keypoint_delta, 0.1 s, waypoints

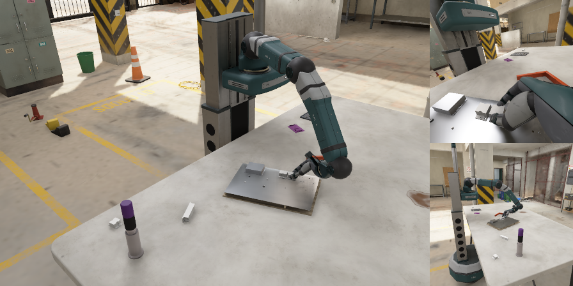R 270 776 1159, -70 66 28, 41 5 91, 6, tips 15 32 124, 16 61 125, 7 44 64. Base. Camera 815, -2 48 88, 100 4 0

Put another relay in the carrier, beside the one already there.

R501501500497499496501500504t500498500i500502500m500500501 B500500500
